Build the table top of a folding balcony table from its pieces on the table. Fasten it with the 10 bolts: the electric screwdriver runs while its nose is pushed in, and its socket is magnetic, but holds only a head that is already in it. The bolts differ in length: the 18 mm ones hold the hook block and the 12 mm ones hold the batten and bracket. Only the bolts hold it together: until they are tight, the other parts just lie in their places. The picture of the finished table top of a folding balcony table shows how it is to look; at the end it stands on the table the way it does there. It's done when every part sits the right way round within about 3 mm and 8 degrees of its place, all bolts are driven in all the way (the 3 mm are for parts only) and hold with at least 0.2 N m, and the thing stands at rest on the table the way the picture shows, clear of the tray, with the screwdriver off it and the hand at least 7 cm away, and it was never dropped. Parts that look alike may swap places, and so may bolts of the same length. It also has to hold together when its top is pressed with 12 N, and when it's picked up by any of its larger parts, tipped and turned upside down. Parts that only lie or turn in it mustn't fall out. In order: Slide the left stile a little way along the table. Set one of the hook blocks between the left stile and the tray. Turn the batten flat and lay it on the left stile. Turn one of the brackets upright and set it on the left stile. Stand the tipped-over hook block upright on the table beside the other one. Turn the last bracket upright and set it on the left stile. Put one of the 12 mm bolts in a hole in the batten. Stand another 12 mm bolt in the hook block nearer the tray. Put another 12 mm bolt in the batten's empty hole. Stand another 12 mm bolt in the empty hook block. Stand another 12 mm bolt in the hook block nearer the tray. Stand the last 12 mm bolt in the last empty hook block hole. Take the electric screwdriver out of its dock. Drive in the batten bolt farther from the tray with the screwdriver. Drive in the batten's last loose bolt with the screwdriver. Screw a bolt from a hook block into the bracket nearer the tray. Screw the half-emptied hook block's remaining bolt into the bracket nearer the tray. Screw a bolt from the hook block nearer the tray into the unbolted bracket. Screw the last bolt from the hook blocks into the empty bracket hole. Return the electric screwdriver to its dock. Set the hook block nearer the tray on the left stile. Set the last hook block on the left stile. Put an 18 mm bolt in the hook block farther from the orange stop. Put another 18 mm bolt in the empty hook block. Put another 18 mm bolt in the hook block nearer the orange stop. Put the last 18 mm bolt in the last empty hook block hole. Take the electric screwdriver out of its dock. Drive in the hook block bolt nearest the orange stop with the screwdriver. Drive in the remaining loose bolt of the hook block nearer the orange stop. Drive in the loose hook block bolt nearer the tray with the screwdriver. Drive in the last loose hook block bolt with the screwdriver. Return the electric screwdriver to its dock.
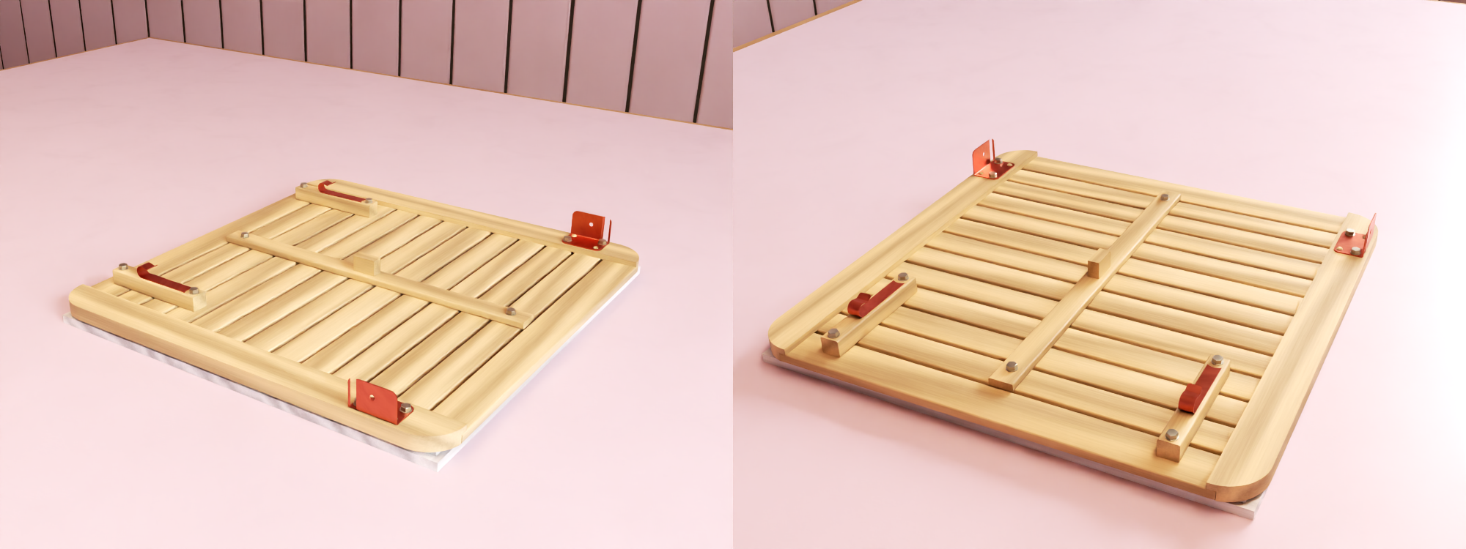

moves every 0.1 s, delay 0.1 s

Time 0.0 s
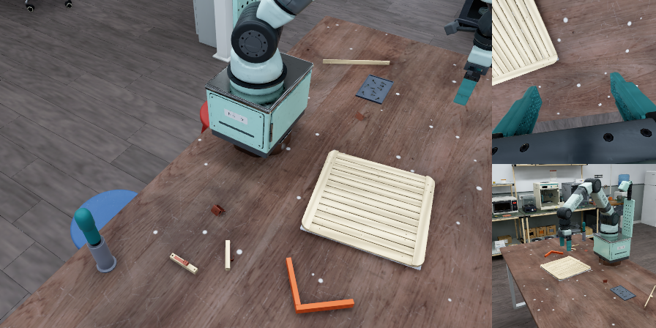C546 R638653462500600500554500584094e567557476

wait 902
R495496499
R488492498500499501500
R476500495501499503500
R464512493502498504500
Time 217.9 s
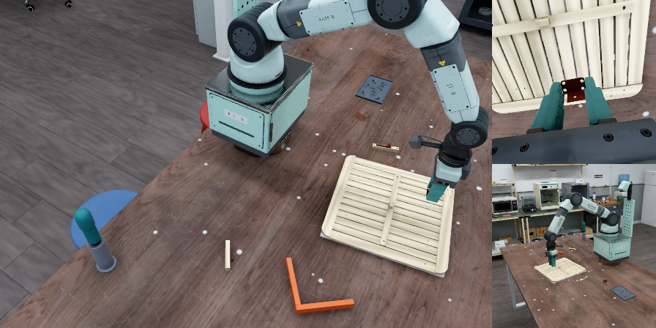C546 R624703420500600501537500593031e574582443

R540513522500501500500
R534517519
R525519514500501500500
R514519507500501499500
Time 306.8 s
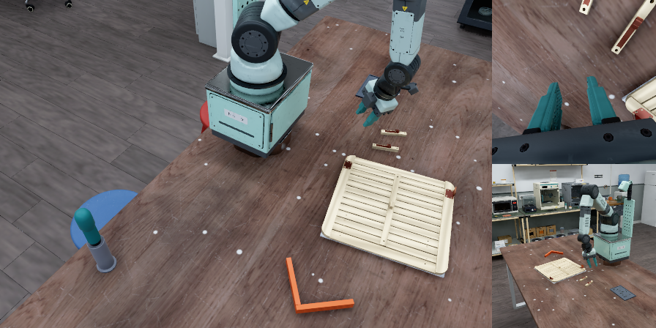C546 R592701494482594528540533415036e577568476

R518499538515477496500
R518500539516476495500
R518500539516477494496
R518500538516478493500
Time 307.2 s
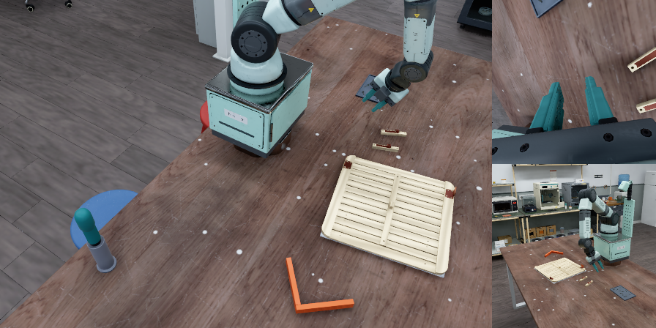C546 R600700511475588541569546444032e582575474

R518501538517479492500
R518503537518479492500
R518503536518480491496e515534492
R518504538518480490500
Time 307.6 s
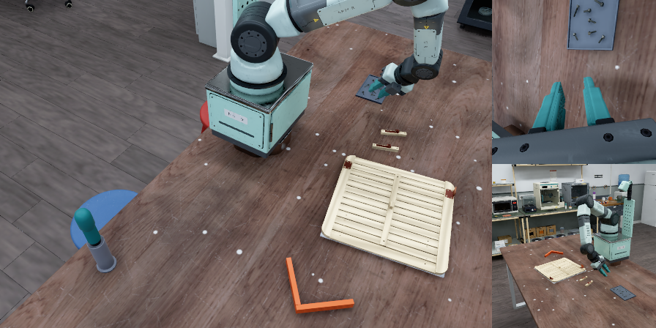C546 R608701527469579552587546483028e589586472

R518505538518481490500
R518506538519482489500
R518508536519483488500
R518510536519484488500
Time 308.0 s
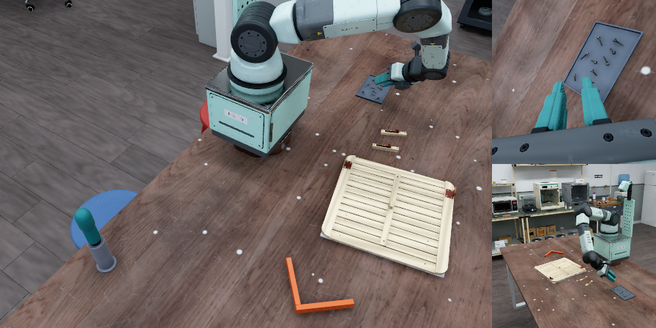C546 R616703544463569563593531521024e595602472

R517513533518486489500
R514516527515489490500
R510518521511492492500
R506517513507495496500
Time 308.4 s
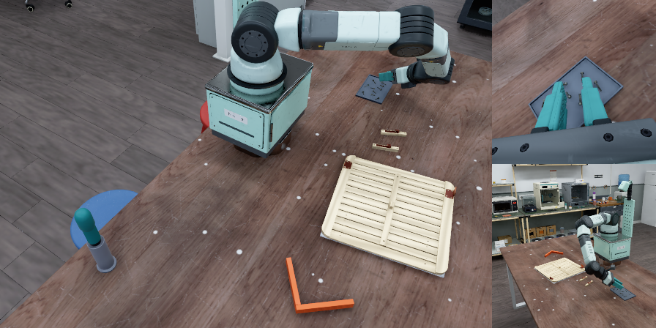C546 R624708558459558571589507546024e599622477

R503517506503498498500
R502510501501500499500
hold
R500500500
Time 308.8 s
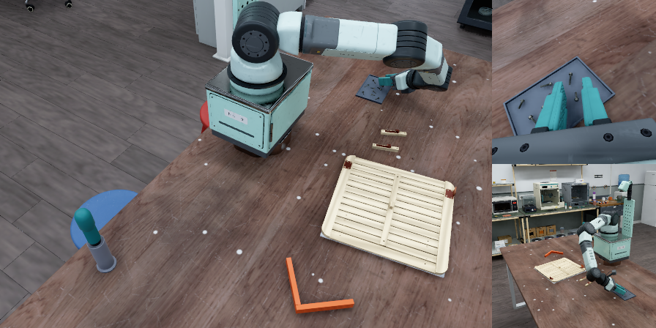C546 R625715561458555572586500551024e600631480

hold
hold
hold
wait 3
R500500500500500500486
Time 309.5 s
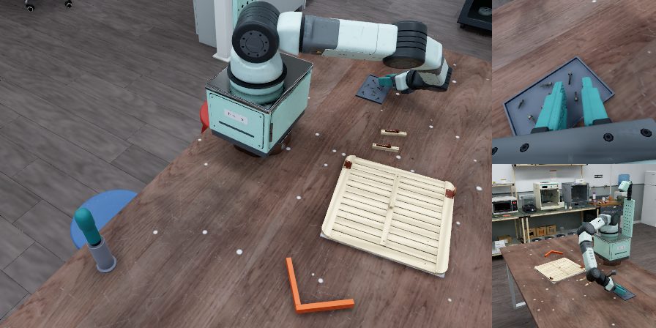C546 R625715561458555573586500550024e600631480

hold
hold
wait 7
R500501500
R500503500500499500500
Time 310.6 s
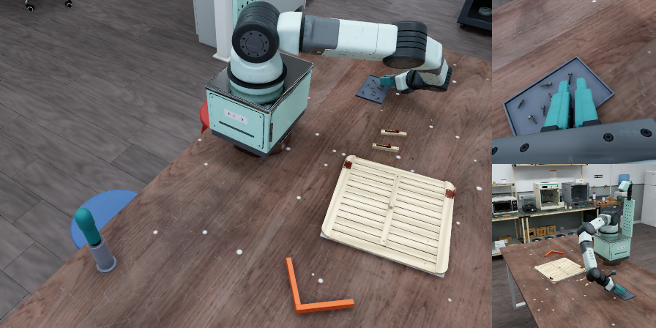C546 R625715561458555573586500550010e600631480

R500504501500498500500
R499505501
R500505501
R500505500
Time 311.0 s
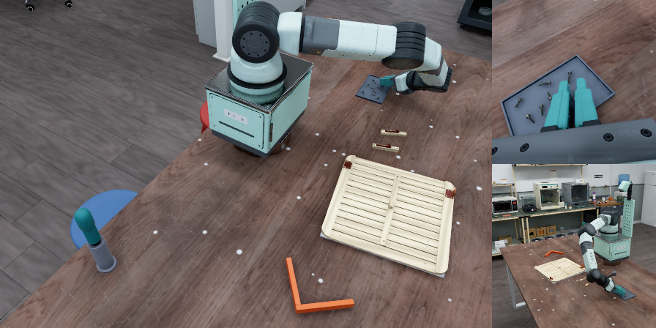C546 R625716562457555572586500552010e600633482

R500504500
R500503500
R500503500
R500503500
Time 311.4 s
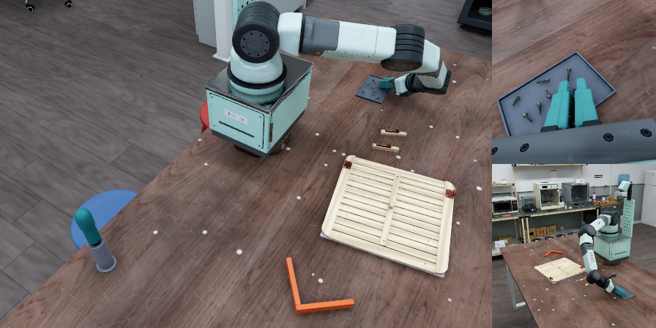C546 R625718562457555572586500552010e600635482

R500503500
R500500500
hold
hold
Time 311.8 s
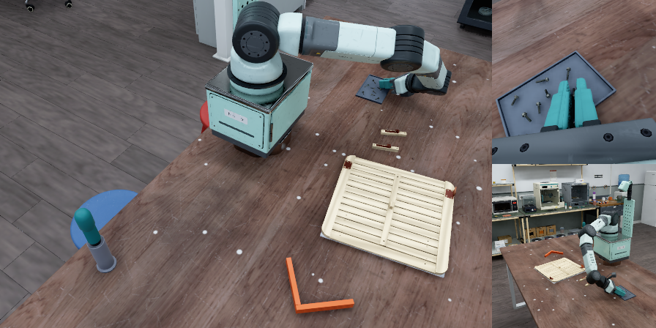C546 R625718561457554572586500552010e600635482

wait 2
R500500500500500500497
R500500500500500500505
hold
R500500500500500500505
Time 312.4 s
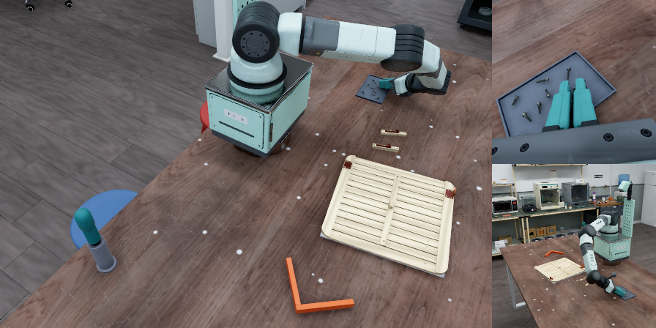C546 R625718562457555572586500552007e600635482

R500500500500500500505
hold
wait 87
R500492499
R499481497499500501500
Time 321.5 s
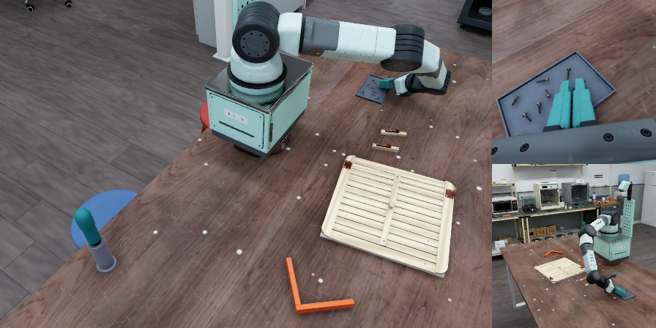C546 R625718562457555572586500552006e600635482

R499475485493502502500
R497475470487505504500
R496478460483506506500
R494483455480507506500
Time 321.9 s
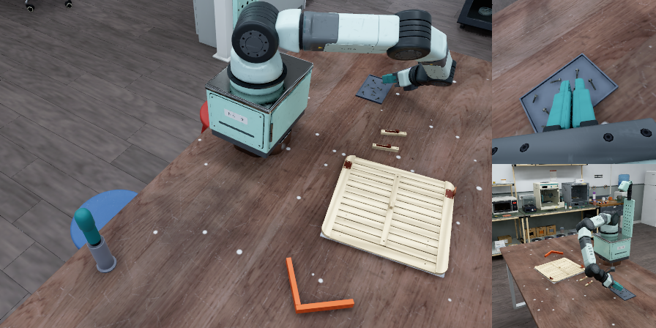C546 R625709555458560568587507548006e599621478

R493487452479509506500
R494490451479509506500
R495492449478510505500
R494493449478511504500
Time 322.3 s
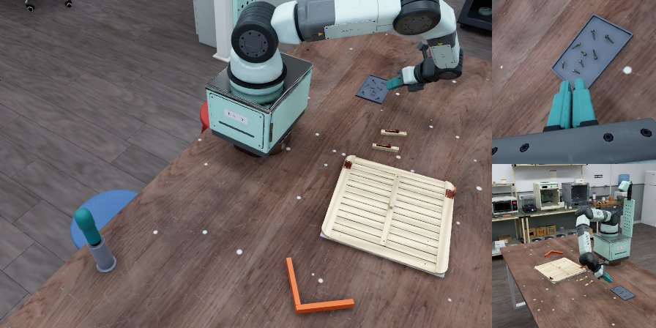C546 R622703535460575553591527531006e595601475

R494495449478511504500e489470503
R494497450478511503500
R494498449478512502500
R494498449479513501500
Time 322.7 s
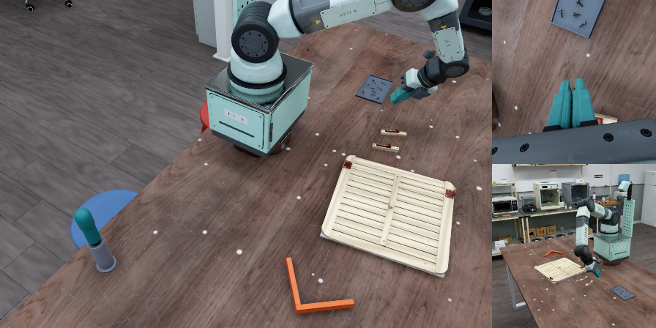C546 R619700513462587533592539504006e591588477

R493499448479513500500
R494500449479512499500
R495502449479513498500
R495503448479514497500
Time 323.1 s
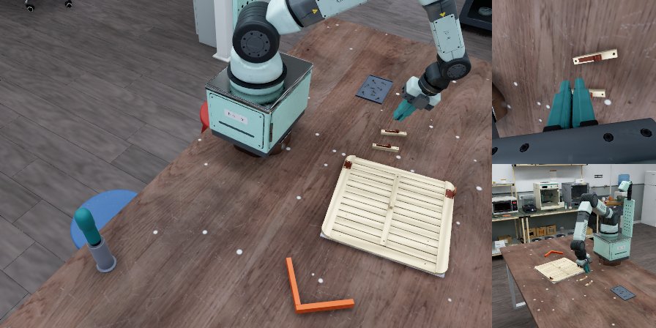C546 R616700490467594512590535474006e587580481

R494504448479513497500
R495505449479513496500
R495508450480513495500
R495511452482512494500e506509510
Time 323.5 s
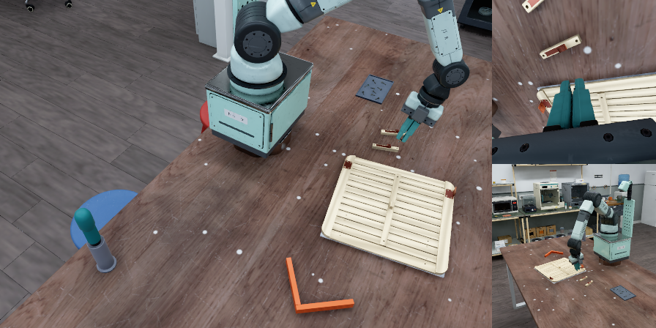C546 R614702468471595489583519447006e586578486

R496516459485510494500
R497519471488508495500
R498520483492505497500
R499519493
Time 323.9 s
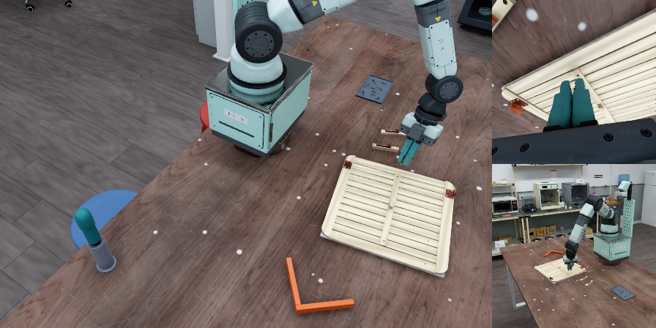C546 R612708450475593472574499432006e590584490

R500512498
hold
hold
hold
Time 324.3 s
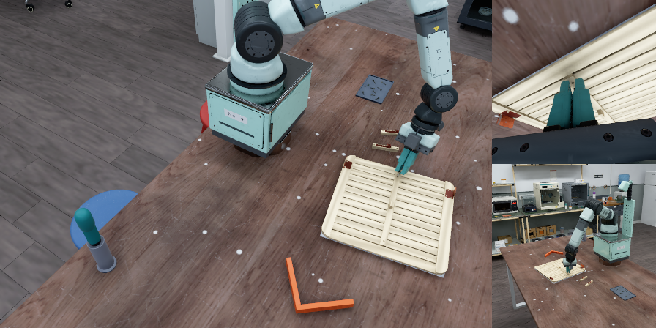C546 R611713448476592470573496431006e592589491

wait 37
R501501501
R501502501
R500503502
R500504501
R500505500
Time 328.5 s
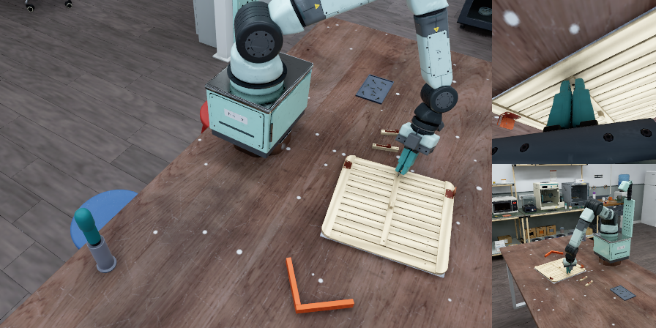C546 R612714449476592470573496431006e592589491

R500505500
R500506500
R500506500
R500504500
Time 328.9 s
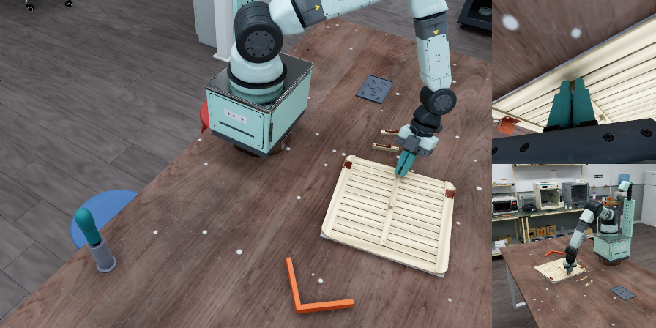C546 R612716449476592470573496431006e593591491

R500502500
R500500500
hold
hold
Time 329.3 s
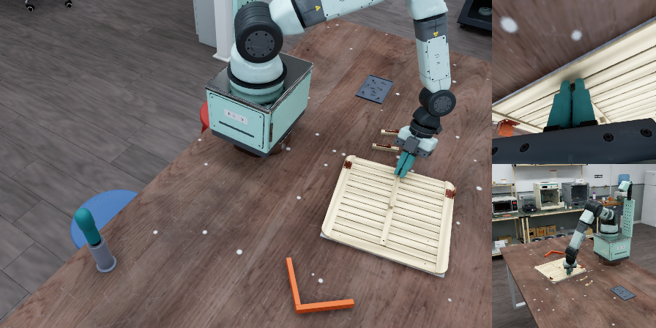C546 R612717449476592470573496431006e593592491

hold
hold
hold
R500500500500500500514
R500500500500500500508
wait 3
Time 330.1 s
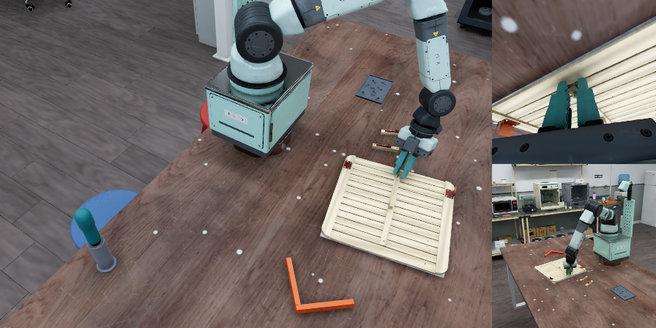C546 R612717449476592470573496431014e593592491

hold
hold
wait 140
R500499500
R500491501500499501500
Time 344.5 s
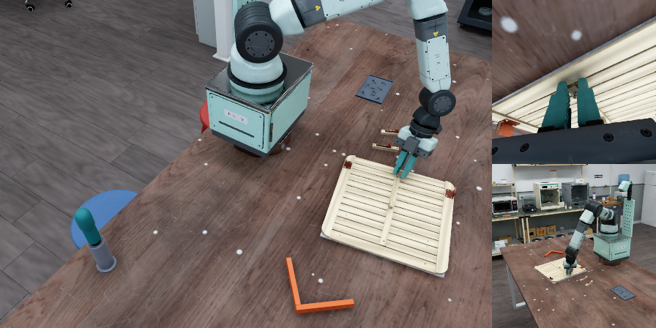C546 R612717449476592470573496431014e593592491

R500481503501498502500
R500476513503490505500
R500478525505482509504
R501482533508477512500
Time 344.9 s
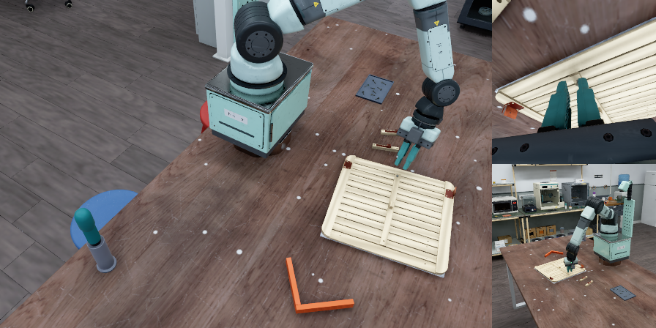C546 R612709453474592470580503439014e591587492

R501486535509475514500
R502490536509473515500
R502492537510473515500
R502495536511475514500
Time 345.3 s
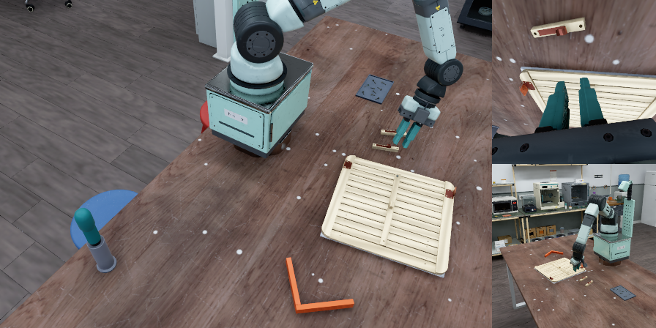C546 R612703468467590470593527476018e588582496

R501496537512474514500
R501497536512475514500
R501497537513474514505
R501498537514475514500
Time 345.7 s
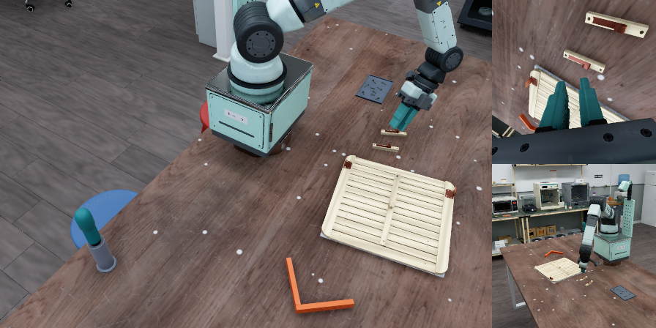C546 R613701484459587472587546518018e589584497

R501500537514475514503
R502501537514475514500
R501501537515475514500e508519501
R501502536516476514500
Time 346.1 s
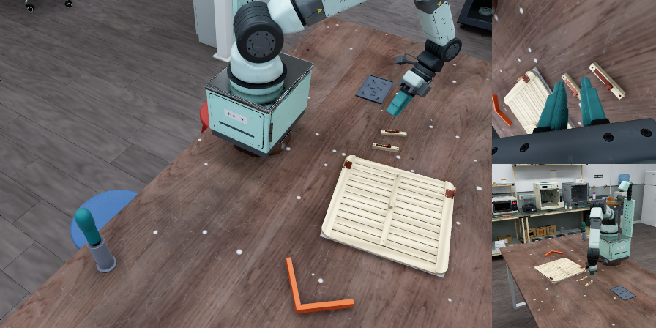C546 R614701500452583473561554558021e591589499

R501503537516476513500
R502504537516477513500
R502505537517477514500
R501506536518477513505
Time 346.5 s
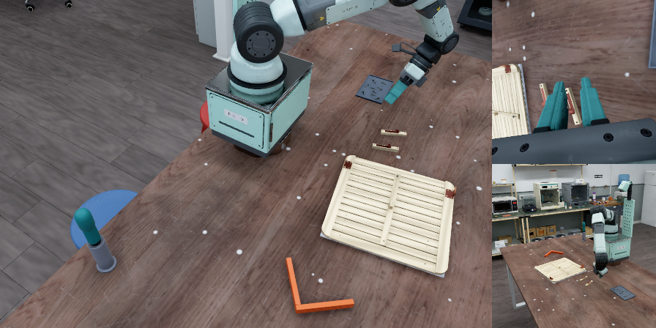C546 R615702516445579475524545586021e595599501

R501507536518478512500
R502510535518479512500
R501513535518479512500
R501515530516482510500
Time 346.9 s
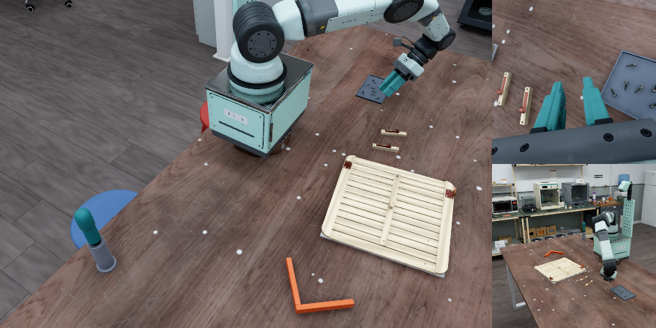C546 R616706532438575476487520597026e597612507

R500517524513486509500
R500519515508491506500
R500518507504495502503
R501512502
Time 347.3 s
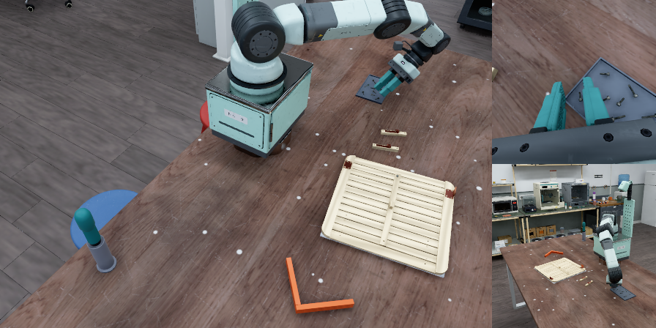C546 R616713541434572477468501595026e597629515

R500504501500500500496
R500501500
hold
hold
hold
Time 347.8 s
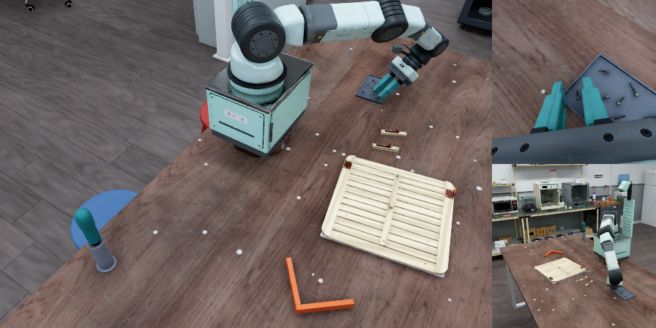C546 R616715541434572477467501594025e596632516

hold
R500500500500500500503
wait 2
R500500500500500500496
hold
